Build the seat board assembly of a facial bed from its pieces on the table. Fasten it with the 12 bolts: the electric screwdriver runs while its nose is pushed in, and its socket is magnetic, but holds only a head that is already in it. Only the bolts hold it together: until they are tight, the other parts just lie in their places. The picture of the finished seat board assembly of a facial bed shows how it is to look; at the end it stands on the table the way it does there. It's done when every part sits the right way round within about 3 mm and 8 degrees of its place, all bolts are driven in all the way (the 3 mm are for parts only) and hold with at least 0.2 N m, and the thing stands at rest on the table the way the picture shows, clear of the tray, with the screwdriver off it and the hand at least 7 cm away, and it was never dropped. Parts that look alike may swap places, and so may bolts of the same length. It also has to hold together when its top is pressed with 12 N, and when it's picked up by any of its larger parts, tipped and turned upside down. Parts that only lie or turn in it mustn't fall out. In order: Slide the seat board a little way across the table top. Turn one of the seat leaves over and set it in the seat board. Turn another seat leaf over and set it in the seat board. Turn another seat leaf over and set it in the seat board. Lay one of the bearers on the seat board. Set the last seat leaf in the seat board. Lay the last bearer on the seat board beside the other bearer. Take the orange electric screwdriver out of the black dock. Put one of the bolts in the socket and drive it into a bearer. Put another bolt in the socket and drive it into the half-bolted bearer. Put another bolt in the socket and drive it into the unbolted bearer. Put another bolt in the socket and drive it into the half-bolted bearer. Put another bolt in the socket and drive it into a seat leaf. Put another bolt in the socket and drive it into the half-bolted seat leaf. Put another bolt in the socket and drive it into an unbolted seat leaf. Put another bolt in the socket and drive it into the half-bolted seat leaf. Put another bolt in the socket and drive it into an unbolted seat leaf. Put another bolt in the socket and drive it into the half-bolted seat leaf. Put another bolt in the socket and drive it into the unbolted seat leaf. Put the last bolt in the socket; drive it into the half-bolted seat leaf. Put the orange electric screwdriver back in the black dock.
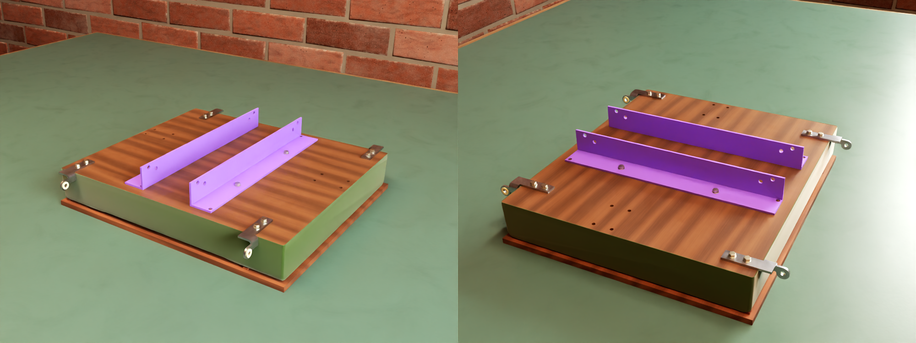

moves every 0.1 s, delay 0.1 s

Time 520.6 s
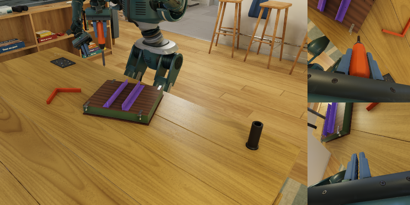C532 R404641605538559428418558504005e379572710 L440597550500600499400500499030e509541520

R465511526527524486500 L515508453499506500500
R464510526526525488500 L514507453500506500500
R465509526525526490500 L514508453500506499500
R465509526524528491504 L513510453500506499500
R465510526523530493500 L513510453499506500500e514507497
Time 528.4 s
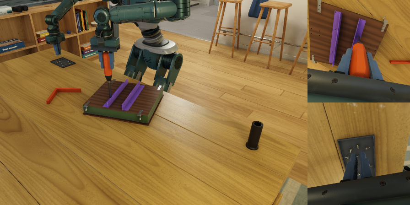C532 R348655648499600501559500581008e378571709 L453615503500600499402501521030e526555514

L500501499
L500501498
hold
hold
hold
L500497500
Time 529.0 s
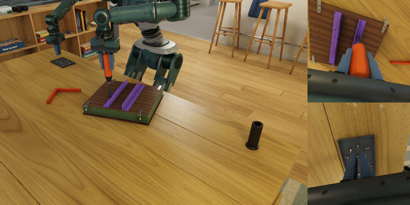C532 R348655648499600501559500581008e378571709 L453616503501600499402501521030e526555514

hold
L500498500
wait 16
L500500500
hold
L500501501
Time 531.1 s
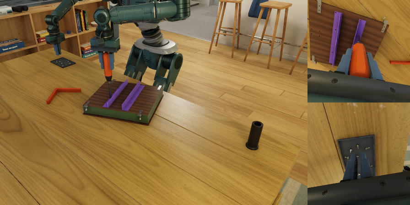C532 R348655648499600501559500581008e378571709 L453615503501600499402501521030e526555514

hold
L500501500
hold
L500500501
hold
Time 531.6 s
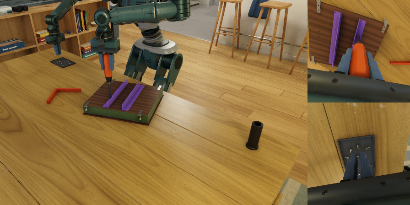C532 R348655648499600501559500581008e378571709 L453616503500600499402501521030e526555514

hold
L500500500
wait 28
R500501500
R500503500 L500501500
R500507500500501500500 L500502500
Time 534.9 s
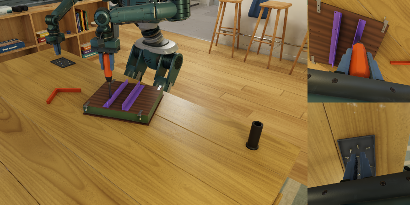C532 R348655648499600501559500581008e378571709 L453616503500600498402501521030e526555514

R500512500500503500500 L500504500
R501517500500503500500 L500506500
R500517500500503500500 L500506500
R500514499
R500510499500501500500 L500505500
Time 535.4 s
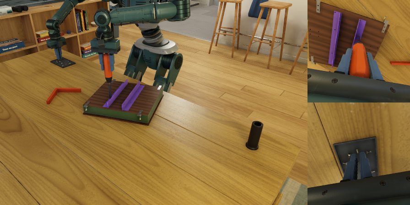C532 R348662648500600501563500578008e377574708 L453617503500600498402501521030e526556514

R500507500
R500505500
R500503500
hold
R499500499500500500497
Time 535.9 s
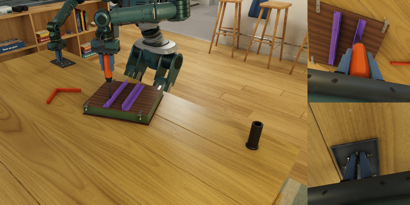C532 R348665648500600501563500578008e377575707 L453617503501600498402501521030e526556514

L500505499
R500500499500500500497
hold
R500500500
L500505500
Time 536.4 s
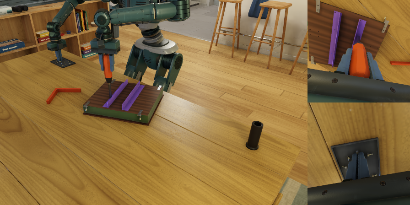C532 R348665648500600501563500578002e377575706 L453617503501600499402501521030e526556514

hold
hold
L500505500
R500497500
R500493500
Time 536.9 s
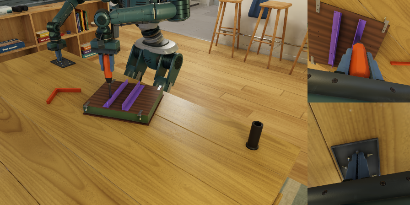C532 R348665648500600501563500578002e377575706 L453617503501600498402501521030e526556514

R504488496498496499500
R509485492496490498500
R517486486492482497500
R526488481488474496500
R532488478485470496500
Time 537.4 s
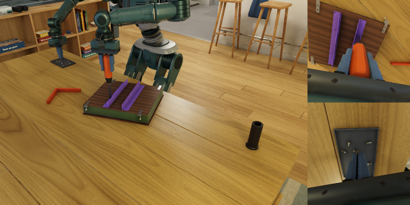C532 R354659644504600492546505589002e378572709 L453618503501600498402501521030e526556514

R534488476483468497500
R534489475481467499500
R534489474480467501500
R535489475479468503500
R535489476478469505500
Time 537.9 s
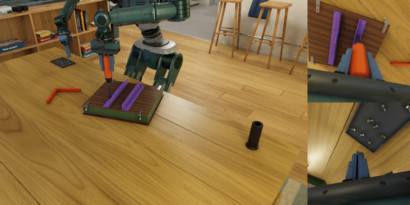C532 R372653630518592465488537592002e380568712 L453618503501600498402501521030e526556514

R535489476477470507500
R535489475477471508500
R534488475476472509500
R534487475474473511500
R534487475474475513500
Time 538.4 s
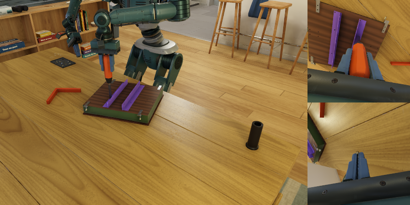C532 R390647617531575441439563548002e380568713 L453618503501600498402501521030e526556514

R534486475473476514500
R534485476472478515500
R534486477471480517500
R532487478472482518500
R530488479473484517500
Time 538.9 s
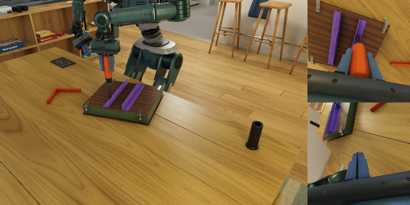C532 R408639603541550424414549486002e379573710 L453618503501600498402501520030e526556514

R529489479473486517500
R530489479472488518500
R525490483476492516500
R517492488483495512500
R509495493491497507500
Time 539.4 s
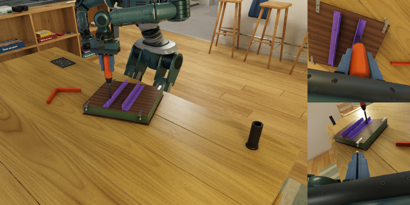C532 R423633592546525415411507454002e381590707 L453618503501600498402501521030e526556514

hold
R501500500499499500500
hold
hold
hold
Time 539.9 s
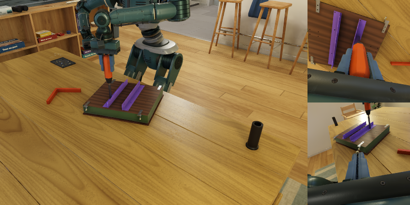C532 R424632591547522415412501452002e383594707 L453618503501600498402501521030e526556514

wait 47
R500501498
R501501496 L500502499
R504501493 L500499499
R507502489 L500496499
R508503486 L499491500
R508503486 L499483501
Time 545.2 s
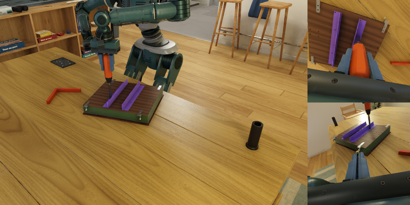C532 R426632588547522415413501452002e382596704 L453617503501600499402501521030e526556514

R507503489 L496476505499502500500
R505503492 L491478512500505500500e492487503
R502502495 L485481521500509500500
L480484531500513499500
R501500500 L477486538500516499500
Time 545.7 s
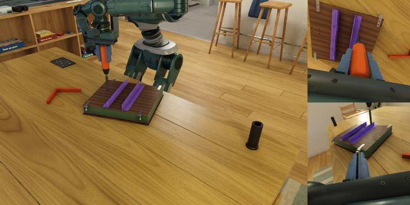C532 R429634582547522415412501452002e379599697 L449607508500600498404501528030e523551515

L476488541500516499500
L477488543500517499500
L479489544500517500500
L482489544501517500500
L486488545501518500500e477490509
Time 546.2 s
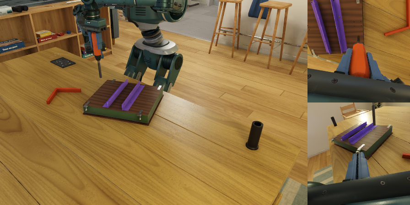C532 R429634582547522415412501452002e379600697 L437601530501600498417502556030e509547518

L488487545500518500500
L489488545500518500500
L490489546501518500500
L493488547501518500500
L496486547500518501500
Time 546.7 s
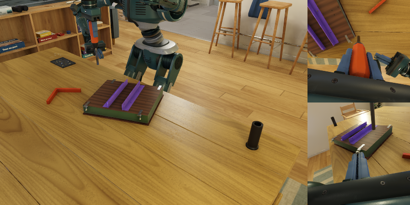C532 R429634582547522415412501452002e380599697 L430595555501600498441502581030e496543524

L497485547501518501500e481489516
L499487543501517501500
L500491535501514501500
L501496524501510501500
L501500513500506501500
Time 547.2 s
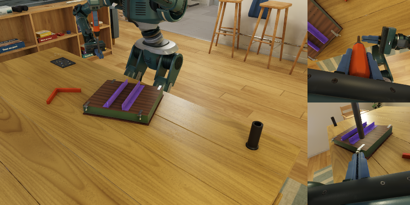C532 R429634583547522415412501452002e379599697 L429589579499600499470501595030e486538532

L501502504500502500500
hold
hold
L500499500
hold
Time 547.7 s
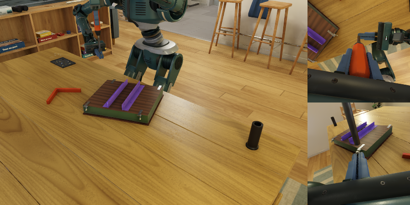C532 R429634582547522415412501452002e379599697 L429589582499600499475500597030e485538533

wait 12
L500500500
L501502500
L502505501
L503507501
L503507501
R500499500 L502506500
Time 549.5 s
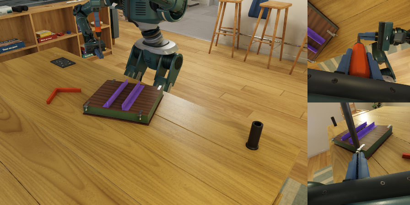C532 R429634582547522415412501452002e379599697 L430591582499600499475500597030e485539532

L501504500500499500500
L500502500500497500500
L500501500500493500500
L501501500500489500500
L501501500500487500500
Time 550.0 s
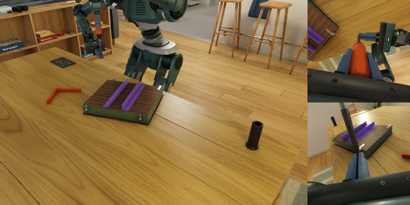C532 R429634583547522415412501452002e379599697 L430594582499600499469500595030e485540532

L501500500500486500500
L500500500500486500500
L500501500500488500500e501495501
L500500500500493500500
L500500500
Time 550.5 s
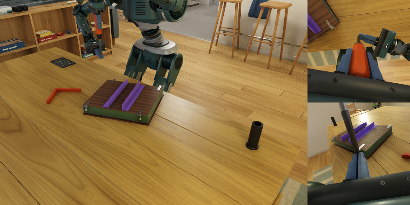C532 R429634582547522415412501452001e379599697 L430594582499600499447500585030e486538532

L500500500500502500500
L500500500500504500500
L500500500500504500500
hold
hold
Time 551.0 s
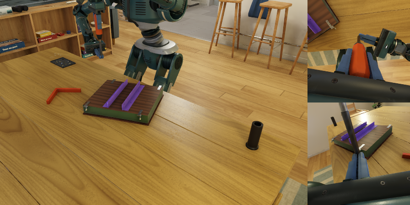C532 R429634582547522415412501452001e379599697 L430594582499600499449500586030e486539532

hold
hold
hold
hold
hold
hold
hold
hold
hold
L500499500
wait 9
R500500500500500500515
R500500500500500500506
hold
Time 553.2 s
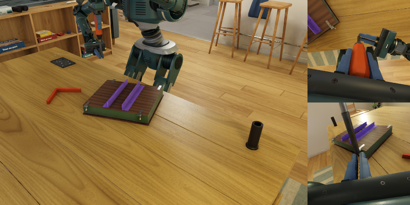C532 R429634582547522415412501452010e379599697 L430594582499600499449500586030e486539532

hold
hold
hold
L500497500
R499500502 L500495499
R496499505 L501492498500499500500
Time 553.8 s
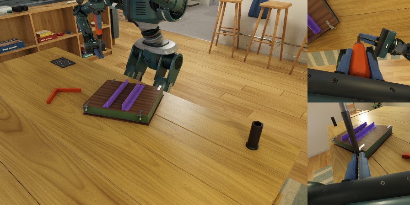C532 R429634582547522415412501452005e379599697 L430594582499600499449500586030e486539532

R491498512503501500500 L504492492500496500500
R485499519507501499500 L509495483500492501500
R477504524513503497500 L515501473500488500500
R470509528520505495500 L519506465500485500500
R465512530524507494504 L520509462500484500500e534504482
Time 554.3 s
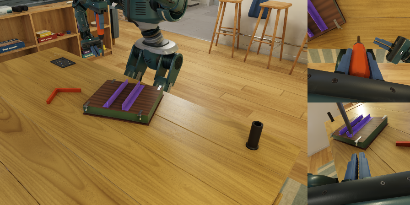C532 R421635592545533417411511456005e378589703 L435593573499600499437500578030e493538528

R463514531526509495500 L521510463500484500500
R463515532527511495500 L521510464500484499500
R459515534528514495500 L521511461500483499500
R457515536529516496500 L522512458500482500500
R457515536529517498500 L523512458499482500500e537508492
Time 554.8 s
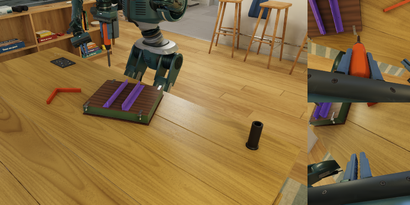C532 R400643610535567434407535487007e379570711 L447599552499600499416500554030e511542519

R456516535528519499500 L523511459499482499500
R456516535527520500500 L521511461500482500500
R457515535526520502500 L519513466500484500500
R456514536526522503500 L515515475500489500500
R456513537524522505500 L509514484500493500500
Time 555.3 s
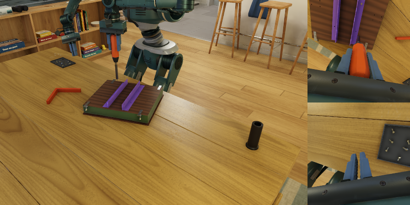C532 R376651631516593467412529538007e382566714 L458606531500600499403500525030e530548515

R458512535522521507500 L504512492e505502499
R464510531520520507500 L501508498
R474506523514515505500
R484504514509509503500
R493502506504504502500
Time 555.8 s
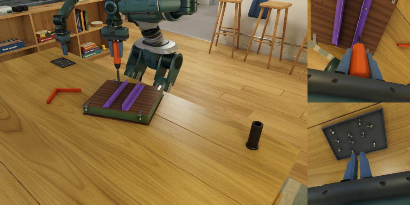C532 R358655648500600498430502572007e380567712 L460611528500600499402500521030e533550515

hold
L500499500
hold
hold
hold
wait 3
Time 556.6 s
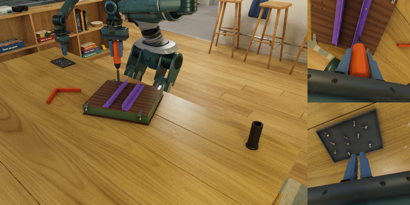C532 R357655648499600500432500573007e379568712 L460611528500600499402500521030e533550515

hold
hold
hold
hold
hold
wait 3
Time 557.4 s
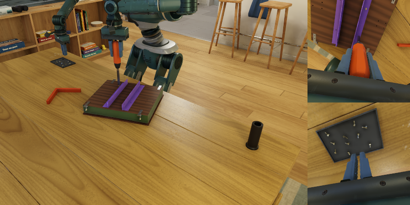C532 R357655648499600500432500573007e379568712 L460611528500600499402500521030e533550515

hold
hold
hold
hold
hold
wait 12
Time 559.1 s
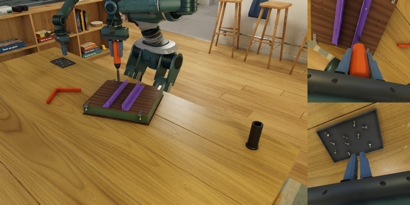C532 R357655648499600500432500573007e379568712 L460611528500600499402500521030e533550515

hold
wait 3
L501500501
L501502501
L501504502
L501506502
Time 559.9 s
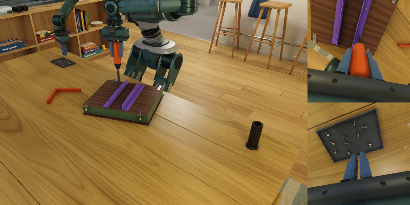C532 R357655648499600499432500573007e379568712 L460612529500600499402500521030e533551515

L501506502
L501505501
L500503501
L500501500
L500500500
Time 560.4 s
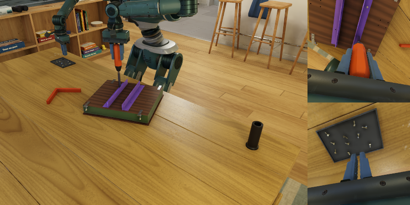C532 R357655648499600500432500573007e379568712 L460615529500600499402500521030e533552514

hold
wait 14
L500500500
hold
L500501500
L500501500
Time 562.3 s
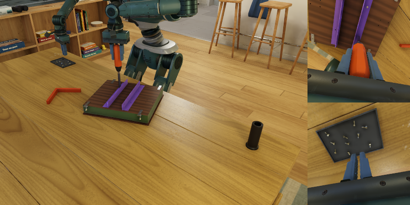C532 R357655648499600500432500573007e379568712 L460616529500600499402500521030e533552514

L500501500
hold
L500500500
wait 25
L500501500
L500502500
L500503500
L500504500
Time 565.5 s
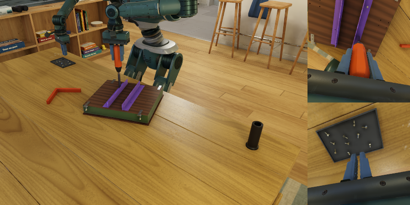C532 R357655648499600499432500573007e379568712 L460616529500600499402500521030e533553514

L500505500
L500505499
L500505499
hold
hold
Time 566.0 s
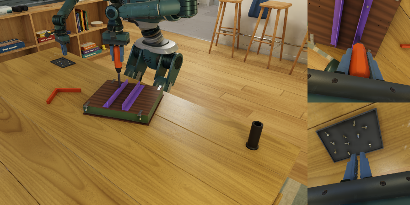C532 R357655648499600499432500573007e379568712 L460617529500600499402500521030e533553514

L500505500
hold
hold
hold
hold
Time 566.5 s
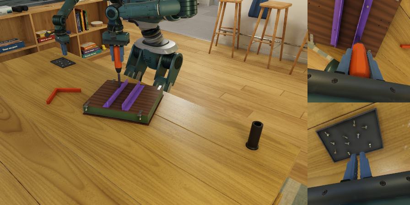C532 R357655648499600499432500573007e379568712 L460617529500600499402500521030e533553514

L500505500
hold
hold
hold
hold
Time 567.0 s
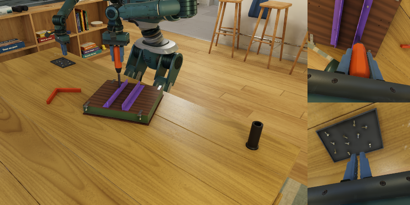C532 R357655648499600499432500573007e379568712 L460617529500600499402501521030e533553514

hold
hold
hold
hold
hold
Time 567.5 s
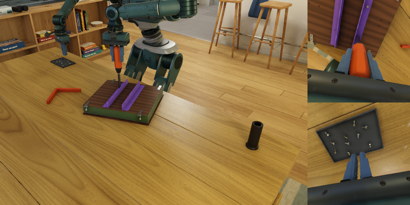C532 R357655648499600499432500573007e379568712 L460617529500600499402501521030e533553514

hold
hold
hold
hold
hold
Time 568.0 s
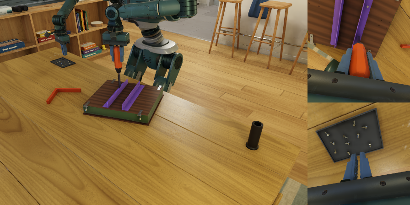C532 R357655648499600499432500573007e379568712 L460618529500600499402501521030e533553514

hold
hold
hold
hold
hold
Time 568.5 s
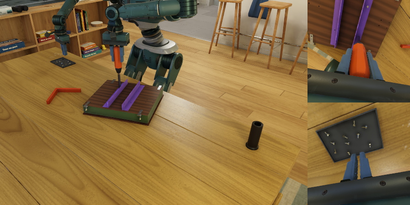C532 R357655648499600499432500573007e379568712 L460618529500600499402500521030e533553514

hold
hold
hold
hold
hold
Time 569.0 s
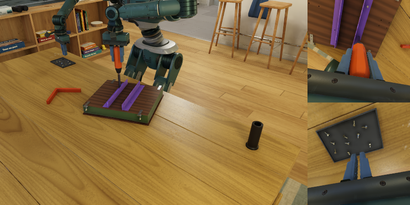C532 R357655648499600499432500573007e379568712 L460618529500600499402500521030e533553514

hold
hold
hold
hold
hold
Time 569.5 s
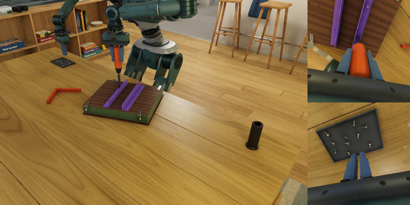C532 R357655648499600499432500573007e379568712 L460618529500600499402501521030e533553514

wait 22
R499500499500501500500
R497500497500504500500 L500502500
R494499495500508500500 L500499500
R490500493500513500500 L500496500
R488500492500516500500 L500491500
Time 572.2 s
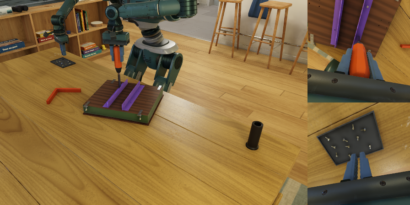C532 R355655647499600500438500579007e379569711 L460617529500600499402500521030e533553514

R490500493500514500500 L499483501500501500500
R494499496500509500500 L497477505500503500500
R497500498500504500500 L492477514500508500500
L487478523500515500500
L481481533499521500500e474486504
